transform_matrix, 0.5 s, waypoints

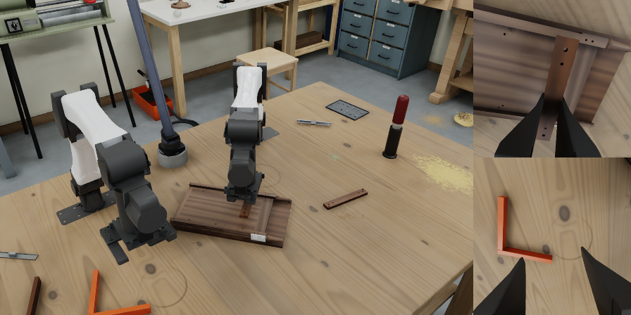R 398 -298 127, 2 -2 -100, 1 100 -2, 75. L 376 37 75, 2 1 -100, 76 65 3, 21. Camera 1027 -464 782, -67 47 -58, 59 81 -2
right matrix: -1.000 0.008 0.020 0.398 0.007 1.000 -0.023 -0.298 -0.020 -0.023 -1.000 0.127; gripper: 0.075
left matrix: -0.647 0.763 0.023 0.376 0.763 0.646 0.012 0.037 -0.005 0.026 -1.000 0.075; gripper: 0.021

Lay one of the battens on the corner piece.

right matrix: -1.000 0.007 0.020 0.398 0.007 1.000 -0.023 -0.298 -0.020 -0.023 -1.000 0.127
left matrix: -0.646 0.763 0.023 0.372 0.763 0.646 0.014 0.029 -0.004 0.027 -1.000 0.074; gripper: 0.018
